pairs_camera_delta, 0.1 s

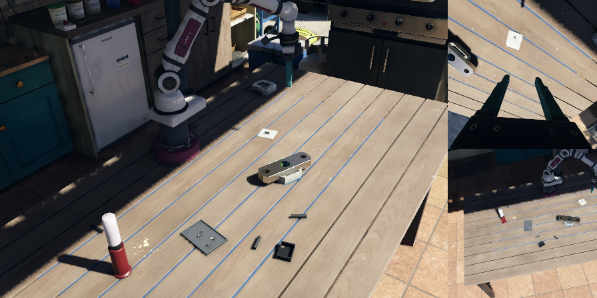R 238 -252 1519, 11 82 56, 19 -57 80, 56. Camera 860, -4 -83 -56

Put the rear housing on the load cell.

position x=+5 y=-9 z=+50 rotation rx=+0.3 ry=-6.0 rz=-6.3 grip=-5
